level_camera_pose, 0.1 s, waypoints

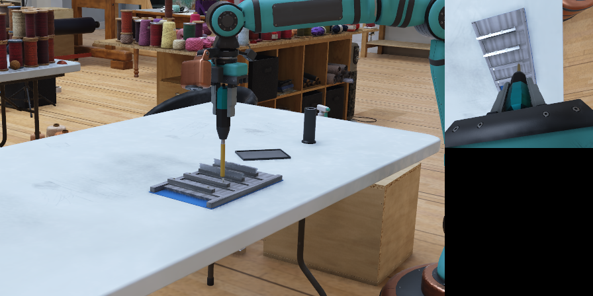R 12 362 1777, 1 100 0, 80 -1 -60, 34. Base. Camera 572, 1 25 97, 100 -2 0
R503590694501600500580499440034 B500500500

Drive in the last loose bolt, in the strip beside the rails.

R503591694501600500580499440023 B500499500
